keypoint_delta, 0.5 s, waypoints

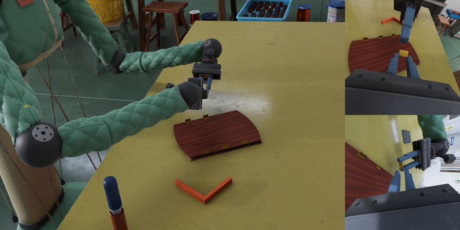R 42 733 1293, 25 46 85, 13 -89 44, 13. L 51 760 1347, -25 48 -84, -96 -1 28, 22. Camera 1655, -5 54 84, 100 9 0

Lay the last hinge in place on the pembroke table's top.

R499499500 L503503496522494490480494502
